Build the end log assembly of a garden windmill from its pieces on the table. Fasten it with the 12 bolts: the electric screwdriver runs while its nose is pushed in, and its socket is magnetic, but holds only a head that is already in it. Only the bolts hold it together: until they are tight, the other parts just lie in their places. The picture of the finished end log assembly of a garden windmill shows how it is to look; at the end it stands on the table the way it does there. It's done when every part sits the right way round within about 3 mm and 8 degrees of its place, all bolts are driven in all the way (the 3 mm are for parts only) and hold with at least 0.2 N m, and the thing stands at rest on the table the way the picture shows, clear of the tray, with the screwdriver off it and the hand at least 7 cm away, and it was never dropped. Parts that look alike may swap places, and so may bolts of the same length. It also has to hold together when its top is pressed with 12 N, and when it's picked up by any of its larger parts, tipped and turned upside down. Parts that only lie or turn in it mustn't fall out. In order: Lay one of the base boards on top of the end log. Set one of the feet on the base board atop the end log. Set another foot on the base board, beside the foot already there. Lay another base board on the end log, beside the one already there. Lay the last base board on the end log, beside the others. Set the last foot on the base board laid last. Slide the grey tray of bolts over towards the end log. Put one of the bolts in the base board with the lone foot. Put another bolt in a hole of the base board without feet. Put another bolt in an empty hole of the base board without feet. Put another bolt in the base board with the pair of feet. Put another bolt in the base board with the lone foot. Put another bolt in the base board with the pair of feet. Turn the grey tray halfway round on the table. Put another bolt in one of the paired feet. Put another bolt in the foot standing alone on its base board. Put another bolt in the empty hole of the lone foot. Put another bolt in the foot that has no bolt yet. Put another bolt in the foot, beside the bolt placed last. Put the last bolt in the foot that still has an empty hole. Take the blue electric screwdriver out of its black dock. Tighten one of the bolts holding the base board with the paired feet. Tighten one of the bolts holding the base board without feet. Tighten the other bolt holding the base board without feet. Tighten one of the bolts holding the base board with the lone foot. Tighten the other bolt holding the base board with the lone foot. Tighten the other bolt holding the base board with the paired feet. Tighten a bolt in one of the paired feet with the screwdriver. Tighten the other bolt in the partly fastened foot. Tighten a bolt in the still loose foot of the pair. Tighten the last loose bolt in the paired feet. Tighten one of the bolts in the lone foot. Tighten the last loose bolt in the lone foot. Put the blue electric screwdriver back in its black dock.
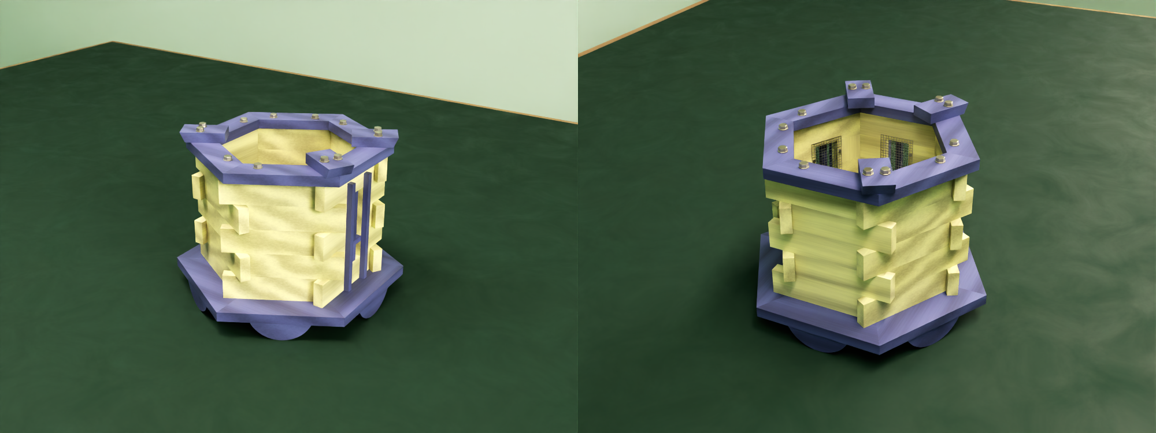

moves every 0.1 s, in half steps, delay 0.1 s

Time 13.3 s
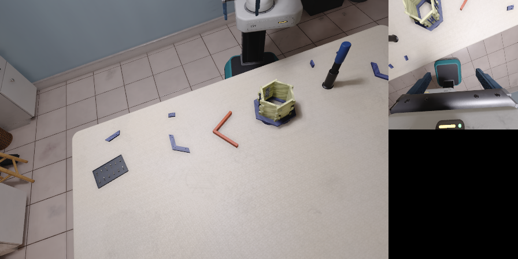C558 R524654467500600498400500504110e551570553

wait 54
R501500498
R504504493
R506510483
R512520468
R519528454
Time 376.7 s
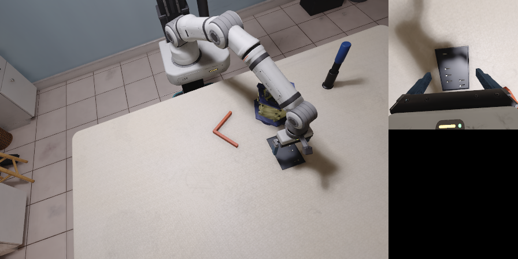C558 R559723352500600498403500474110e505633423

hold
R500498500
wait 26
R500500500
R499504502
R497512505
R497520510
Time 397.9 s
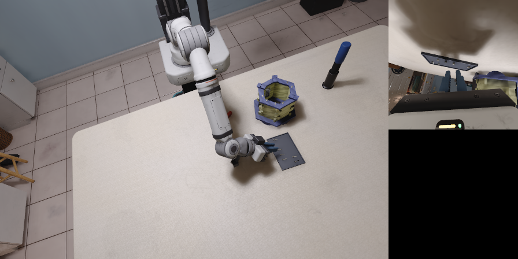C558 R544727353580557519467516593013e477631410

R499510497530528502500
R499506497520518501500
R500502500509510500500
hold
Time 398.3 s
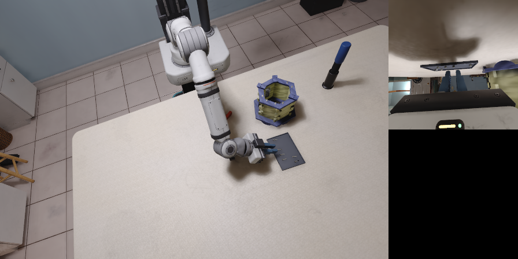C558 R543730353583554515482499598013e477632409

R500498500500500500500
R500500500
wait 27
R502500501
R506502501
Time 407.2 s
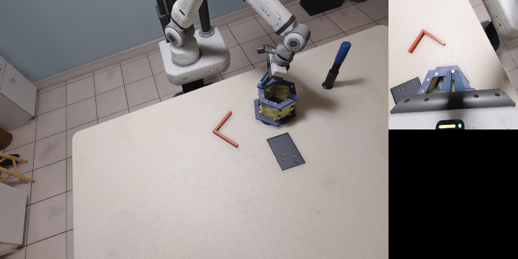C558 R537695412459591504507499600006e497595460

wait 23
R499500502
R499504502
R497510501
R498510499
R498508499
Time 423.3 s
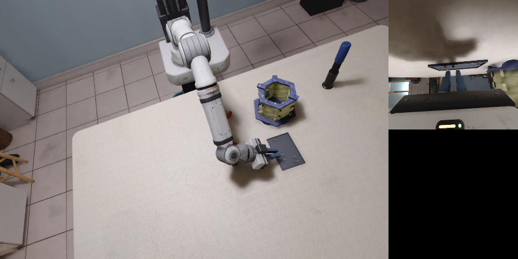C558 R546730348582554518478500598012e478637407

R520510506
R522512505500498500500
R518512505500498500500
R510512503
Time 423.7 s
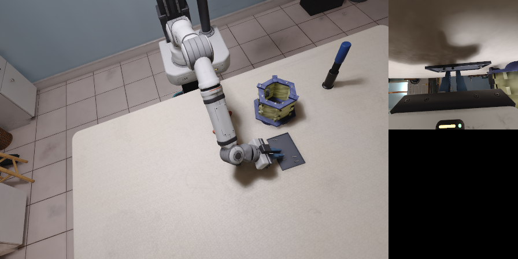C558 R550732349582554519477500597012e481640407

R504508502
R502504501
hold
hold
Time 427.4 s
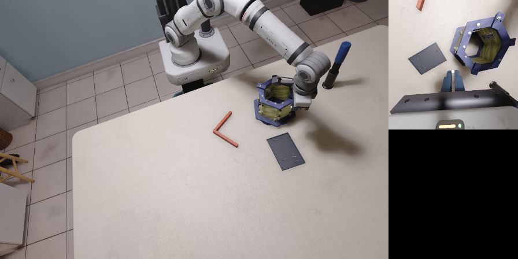C558 R561692382486598513519490598006e506614440

R522508566504512545500
R518512552503508533500
R509512534502506521500
R504512518
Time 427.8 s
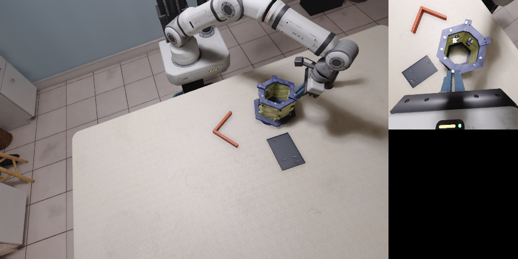C558 R565694393463591516528495596006e517623442

R502508505501500503500
hold
hold
hold
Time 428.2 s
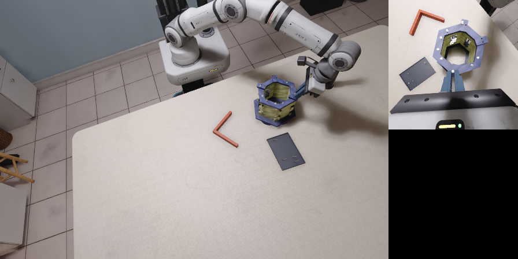C558 R566695394461591516528495596006e518624442

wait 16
R500502500
R500508500
R500512500
R500510500
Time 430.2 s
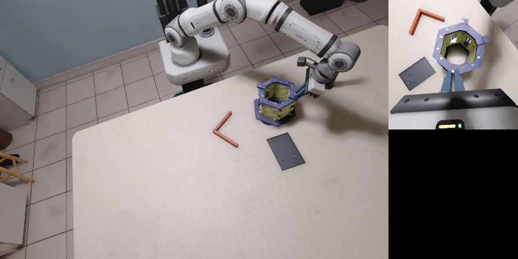C558 R566697394462591516528495596006e518624442

R500506500
R499504502
hold
R497500501
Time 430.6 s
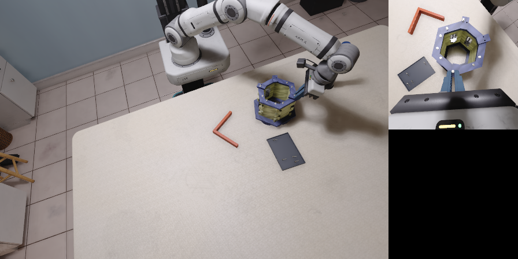C558 R566698394461591516528495596006e518624442

R497500501
hold
hold
R500502500
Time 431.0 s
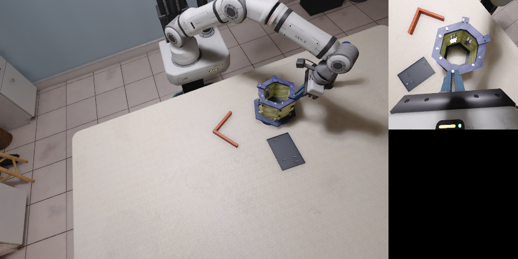C558 R565698394462591516528495596006e518624442

R500504500
hold
hold
hold
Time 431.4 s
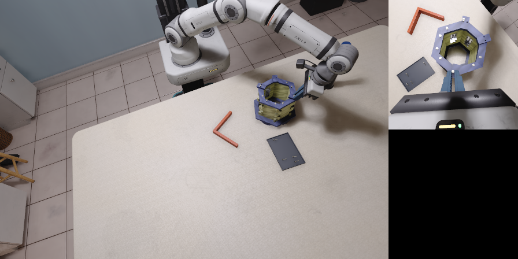C558 R565698394461591516528495596006e518624442

hold
hold
hold
hold
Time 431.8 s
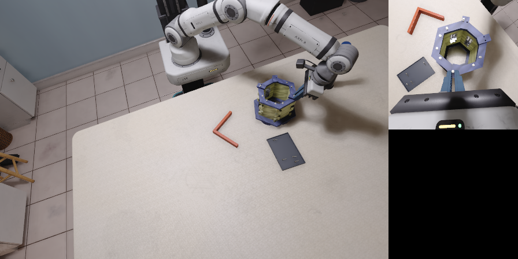C558 R565698394462591516528495596006e518624442

hold
R500502500
hold
R500502500500500500515
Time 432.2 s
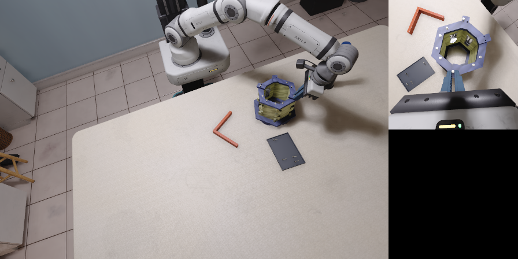C558 R565698394462591516528495596006e518624442

R500502500500500500506
hold
hold
hold
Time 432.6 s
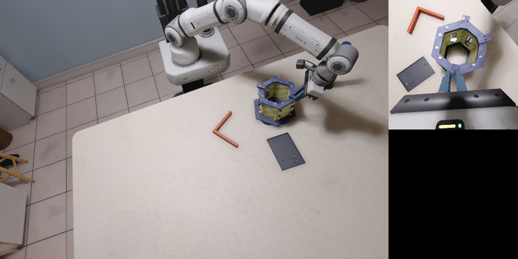C558 R566699394462591516528495596012e518624442

hold
hold
hold
hold
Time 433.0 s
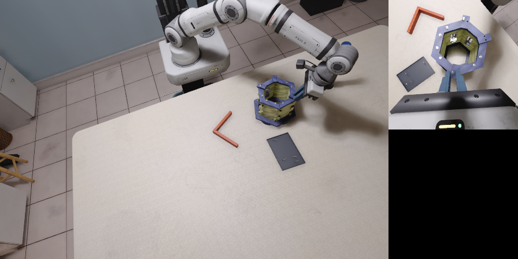C558 R566699394462591516528495596012e518624442

hold
hold
hold
hold
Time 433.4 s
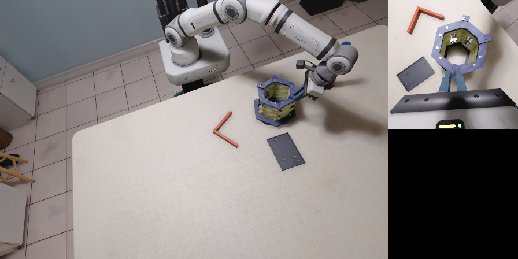C558 R566699394462591516528495596012e518624442

R500498500
R500496500
R498490499
R498484495499500497500
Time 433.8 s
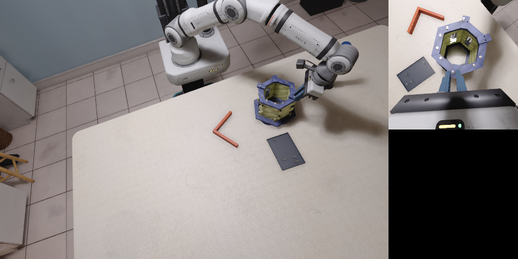C558 R565698394461591516528495596012e518624442

R497480485498498490500
R491480469498496481500
R485484450498492470500
R482492430498490456500
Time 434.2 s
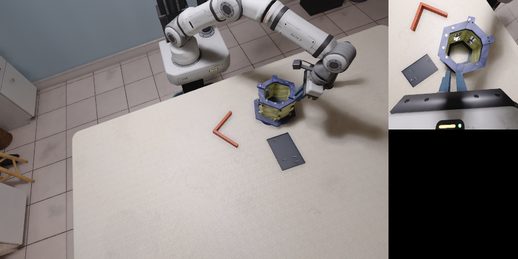C558 R564694387474595514524493597012e512619441

R481502418495488448500
R481516414495486444500
R485532420495486439500
R487550428496486437500
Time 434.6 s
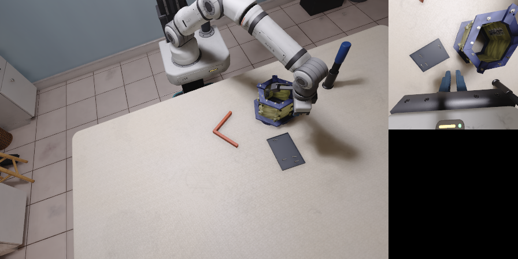C558 R560698369513599511510488599012e499613435

R488562435496486437500
R490574441495486436500
R492578446494486438500
R491578448495486439500
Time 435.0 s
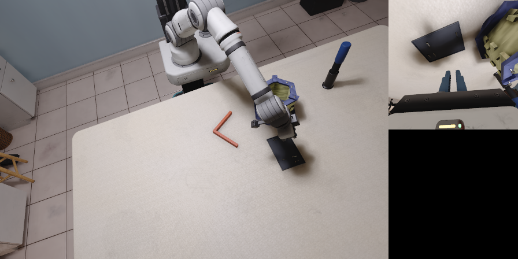C558 R558713356554584511494491599012e490619423

R493572449496488442500
R492562455494490450500
R494548468495492461500
R497530480499494472500
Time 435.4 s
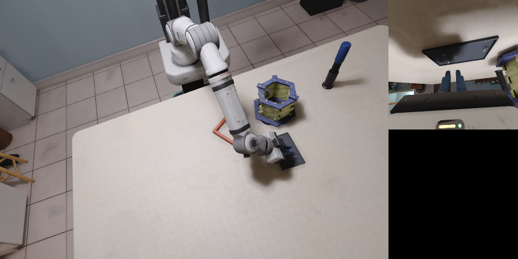C558 R557727347579560514484498599012e484635410

R497518487499498484500
R497506496499500493500
hold
R500500500
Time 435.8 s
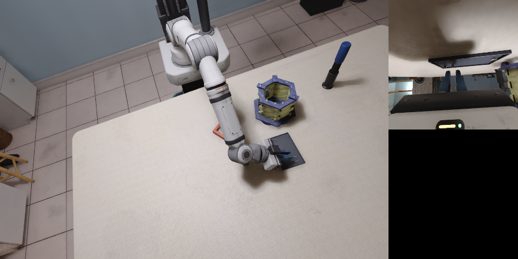C558 R556729345583554515483500599012e483640407

hold
hold
R499500502
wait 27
R504500500500498500500
R508504502
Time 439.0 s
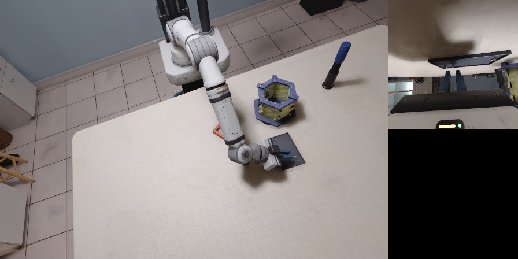C558 R556729345583554515483499598012e484640407

R514508503500498500500
R521510504500498500500
R522512505500496500500
R519512503
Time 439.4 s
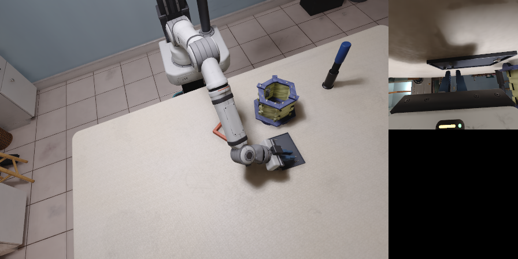C558 R560731345582554516481499598012e486643407

R512510502
R506508501
hold
R500502500
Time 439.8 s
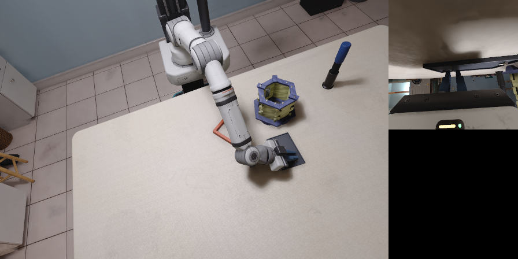C558 R562733346582554517480499598012e487645407

R500500500500500500488
hold
hold
hold
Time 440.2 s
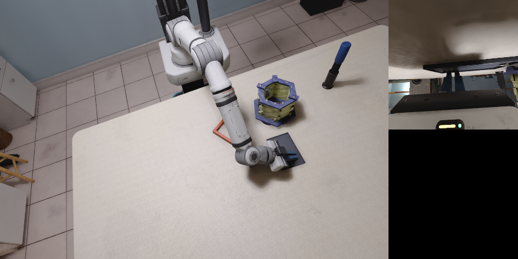C558 R563733346582554517480499598006e487645407

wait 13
R499496502
R499492502499500502500
R500478509496498507500
R502464517494496515500
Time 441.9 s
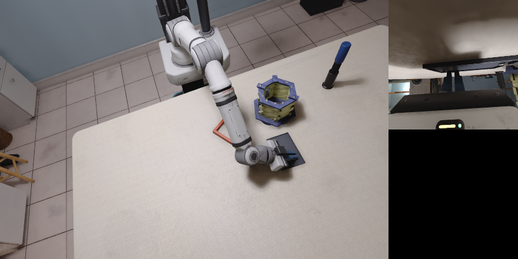C558 R562732346582555517480499598006e487643408

R503448529491496527500
R505436539487494538500
R506426550484492548500
R505422556482490556500
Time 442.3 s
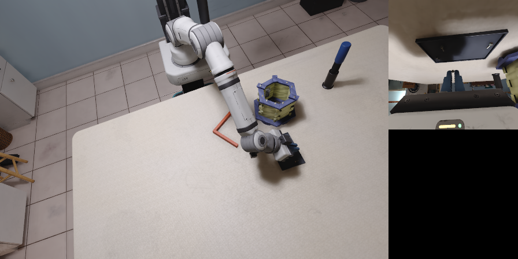C558 R563720353567573515476502597006e490625419

R506418559481490558500
R505416561480490560500
R503426564480490560500
R505436570479490559500
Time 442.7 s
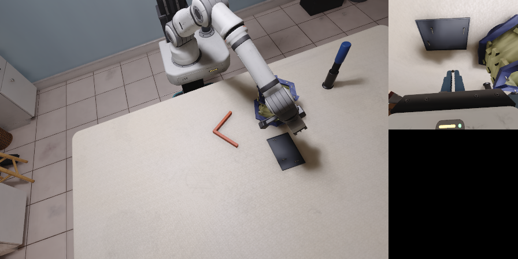C558 R564702366530595506468504595006e497611435

R507452578479490559500
R508466585480490560500
R510486586482492556500
R511500580483492550500
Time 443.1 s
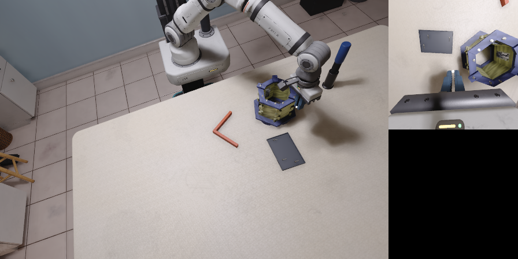C558 R566693383489599492460503591006e507608449

R508508567487494538500
R506510550490496528500
R504510531495498518500
R503508515
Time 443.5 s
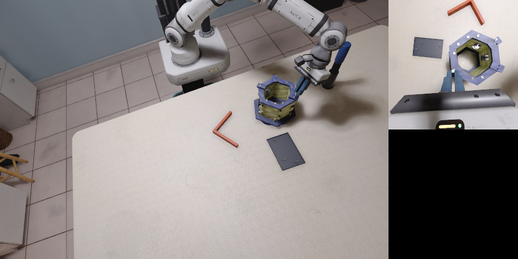C558 R568694396464592482456500590006e515611455

R500506504501500503500
hold
hold
R500500500
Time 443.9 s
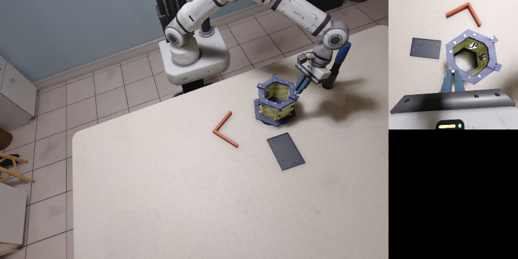C558 R568695397462591482456499590006e515611455

hold
hold
R500500500
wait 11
R500502500
R502506501502500501500
R502510501
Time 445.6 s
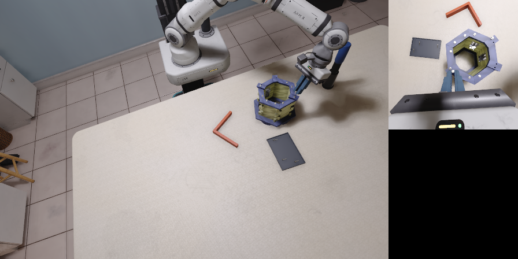C558 R568696397462591483456499590006e516612455

R503510499
R500506500
R500504500
hold
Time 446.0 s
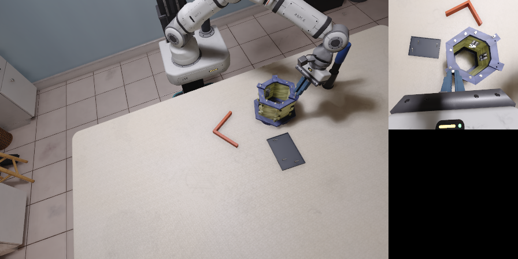C558 R569697397462591483456498590006e516613454

R498500499
hold
R497500501
hold
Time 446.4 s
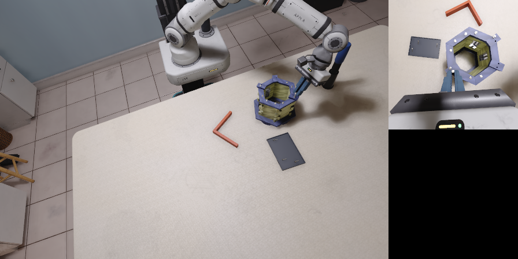C558 R568697396462591483456498590006e516613454

R500502500
R500502500
R500502500
hold
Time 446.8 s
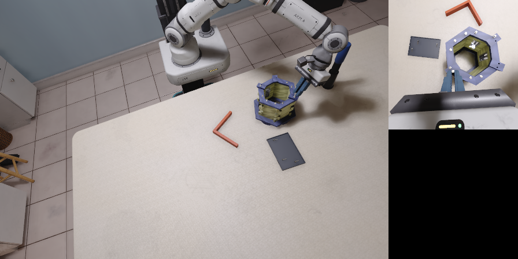C558 R568698396462591483456498590006e516613454

hold
hold
hold
hold
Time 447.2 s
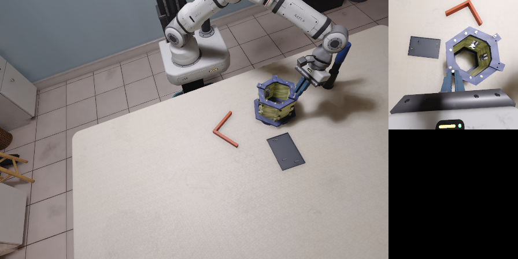C558 R568698396462591483456498590006e516613454

hold
hold
R500502500
hold
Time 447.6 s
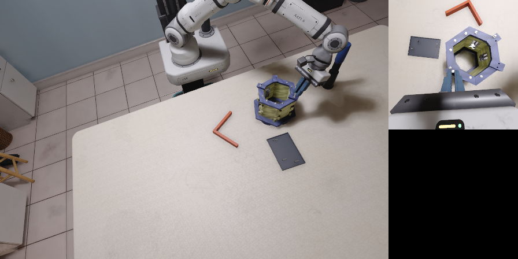C558 R568698396462591483456498590006e516613454

R500502500500500500514
R500502500500500500506
hold
hold
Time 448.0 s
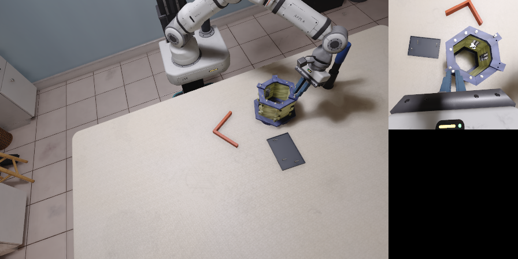C558 R569699396462591483456498590016e517613454

hold
hold
hold
hold
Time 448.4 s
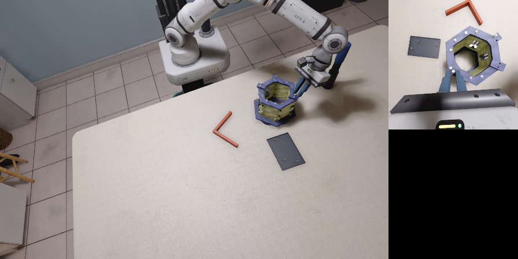C558 R569699396462591483456498590012e517613454

hold
hold
hold
hold
